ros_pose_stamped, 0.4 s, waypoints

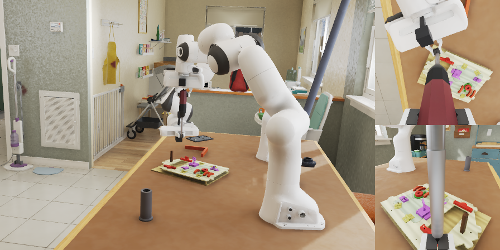R 520 -184 129, -34 94 -9, 94 34 0, 1. L 515 -175 342, 1 0 -100, -100 0 -1, 34. Camera 208 1623 590, 15 -96 -22, -99 -16 4
right_pose: {position: {x: 0.5199, y: -0.1839, z: 0.1294}, orientation: {x: -0.425, y: -0.604, z: -0.387, w: 0.553}}
right_gripper: {position: 0.0009}
left_pose: {position: {x: 0.5154, y: -0.1751, z: 0.3424}, orientation: {x: -0.708, y: 0.706, z: -0.001, w: 0.003}}
left_gripper: {position: 0.0342}

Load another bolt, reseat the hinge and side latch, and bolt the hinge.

right_pose: {position: {x: 0.5198, y: -0.1840, z: 0.1293}, orientation: {x: -0.425, y: -0.603, z: -0.387, w: 0.553}}
right_gripper: {position: 0.0149}
left_pose: {position: {x: 0.5156, y: -0.1748, z: 0.3437}, orientation: {x: -0.708, y: 0.706, z: -0.002, w: 0.000}}
left_gripper: {position: 0.0000}
